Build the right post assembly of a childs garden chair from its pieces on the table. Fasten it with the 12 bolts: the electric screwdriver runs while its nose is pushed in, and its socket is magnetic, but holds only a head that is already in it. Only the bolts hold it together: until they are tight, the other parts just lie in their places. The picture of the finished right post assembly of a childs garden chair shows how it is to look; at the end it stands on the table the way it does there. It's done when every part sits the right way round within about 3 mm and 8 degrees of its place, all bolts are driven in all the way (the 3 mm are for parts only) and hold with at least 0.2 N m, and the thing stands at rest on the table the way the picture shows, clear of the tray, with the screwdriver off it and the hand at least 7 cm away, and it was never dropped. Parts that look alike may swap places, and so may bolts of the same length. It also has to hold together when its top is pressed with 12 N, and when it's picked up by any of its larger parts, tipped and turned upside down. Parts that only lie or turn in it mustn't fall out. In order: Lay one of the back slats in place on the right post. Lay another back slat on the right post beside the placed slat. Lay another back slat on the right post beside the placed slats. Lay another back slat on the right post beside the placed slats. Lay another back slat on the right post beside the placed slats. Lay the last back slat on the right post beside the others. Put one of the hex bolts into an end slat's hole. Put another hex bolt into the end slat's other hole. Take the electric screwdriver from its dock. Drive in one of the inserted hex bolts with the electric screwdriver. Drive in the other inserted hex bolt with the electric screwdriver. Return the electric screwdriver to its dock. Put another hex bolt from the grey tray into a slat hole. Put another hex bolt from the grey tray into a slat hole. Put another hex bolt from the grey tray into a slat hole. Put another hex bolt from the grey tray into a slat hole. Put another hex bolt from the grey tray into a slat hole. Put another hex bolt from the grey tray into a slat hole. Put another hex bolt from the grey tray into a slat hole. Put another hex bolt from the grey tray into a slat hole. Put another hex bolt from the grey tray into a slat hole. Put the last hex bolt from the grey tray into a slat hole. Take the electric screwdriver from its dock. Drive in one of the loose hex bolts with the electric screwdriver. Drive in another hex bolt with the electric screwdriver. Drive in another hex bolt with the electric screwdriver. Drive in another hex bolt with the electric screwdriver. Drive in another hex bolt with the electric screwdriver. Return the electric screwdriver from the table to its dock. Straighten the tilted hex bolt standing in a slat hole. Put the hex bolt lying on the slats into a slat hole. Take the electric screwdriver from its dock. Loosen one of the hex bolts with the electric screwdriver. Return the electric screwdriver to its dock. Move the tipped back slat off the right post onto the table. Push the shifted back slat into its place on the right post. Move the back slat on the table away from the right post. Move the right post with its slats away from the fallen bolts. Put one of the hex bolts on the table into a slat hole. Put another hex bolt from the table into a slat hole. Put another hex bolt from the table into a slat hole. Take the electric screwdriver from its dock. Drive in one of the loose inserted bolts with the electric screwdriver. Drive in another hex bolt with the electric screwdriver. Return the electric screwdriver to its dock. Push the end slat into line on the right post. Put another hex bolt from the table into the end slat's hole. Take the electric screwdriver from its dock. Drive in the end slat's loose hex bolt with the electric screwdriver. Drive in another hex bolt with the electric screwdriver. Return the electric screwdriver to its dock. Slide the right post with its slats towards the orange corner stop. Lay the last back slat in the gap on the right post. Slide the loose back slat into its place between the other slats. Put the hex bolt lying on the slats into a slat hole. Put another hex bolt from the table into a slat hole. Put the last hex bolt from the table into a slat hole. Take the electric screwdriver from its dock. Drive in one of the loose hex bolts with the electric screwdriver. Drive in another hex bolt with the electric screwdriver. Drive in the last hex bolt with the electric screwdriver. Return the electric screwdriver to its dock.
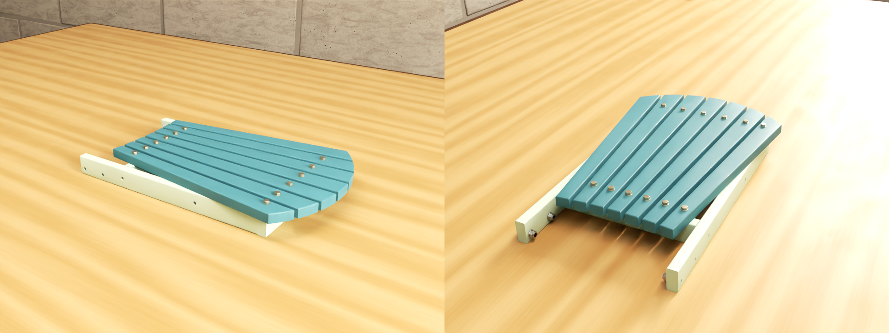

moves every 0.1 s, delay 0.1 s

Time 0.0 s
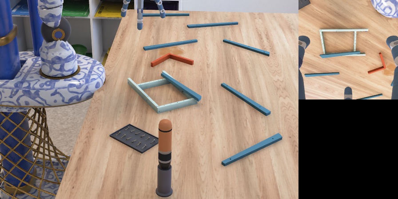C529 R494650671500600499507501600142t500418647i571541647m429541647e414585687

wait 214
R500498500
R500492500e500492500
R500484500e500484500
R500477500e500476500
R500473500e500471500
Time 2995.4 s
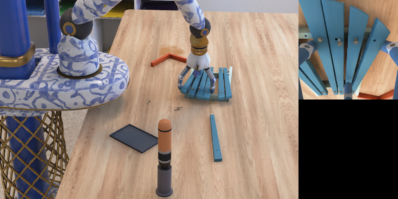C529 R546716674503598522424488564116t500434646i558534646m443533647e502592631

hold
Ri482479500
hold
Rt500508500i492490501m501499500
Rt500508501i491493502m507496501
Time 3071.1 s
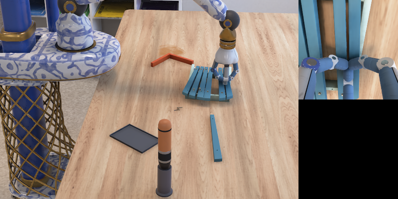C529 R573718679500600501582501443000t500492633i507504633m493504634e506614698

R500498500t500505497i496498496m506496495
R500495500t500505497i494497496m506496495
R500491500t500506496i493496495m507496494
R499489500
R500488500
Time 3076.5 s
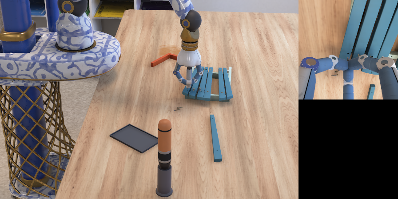C529 R537712660499600501585501448000t500492632i507504632m493504633e488590689

hold
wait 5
Rm508496494
hold
hold
hold
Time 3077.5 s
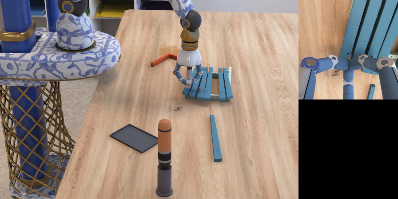C529 R537712660499600501585501448000t500492632i507504632m493504633e488590689

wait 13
Ri493496495
hold
Rm508495494
hold
hold
hold
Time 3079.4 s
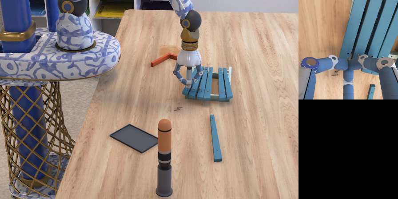C529 R537712660499600501585501448000t500492632i507504633m493504633e488590689

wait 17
R500501502
R500502505
R500502506
R500502503
hold
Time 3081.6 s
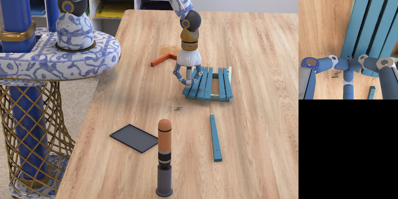C529 R536713662499600501585501448000t500492632i507504633m493504633e489590689

R500502500
hold
R500501500
R500501500
hold
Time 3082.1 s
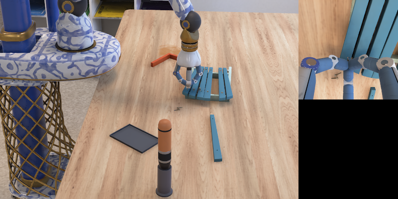C529 R536714662499600501585501448000t500492632i507504633m493504633e489590689

R500501500
R500502500
R500500500
hold
hold
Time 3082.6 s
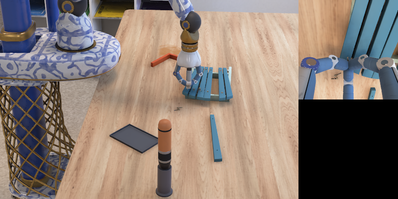C529 R537714662499600501585501448000t500492632i507504633m493504633e489591689

hold
hold
hold
Rt501505497
Rt501505497
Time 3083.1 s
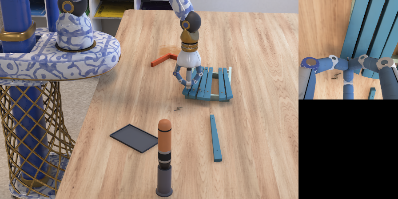C529 R537714662499600501585501448000t500492632i507504633m493504633e489591689

hold
Rt501506496
Rt501506496
Rt501506496
Rt501506496
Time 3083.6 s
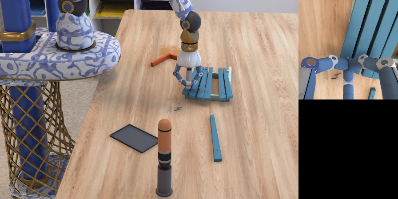C529 R537714662499600501585501448000t500492633i507504633m494504633e489591689

Rt501506496
Rt501506496
Rt501506496
Rt501506496
Rt501506496
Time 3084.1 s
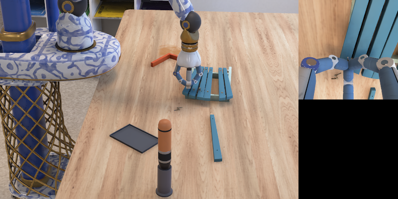C529 R537714662499600501585501448000t500492633i507504633m494504633e489591689

hold
hold
R500499500
R500498500
R500497500
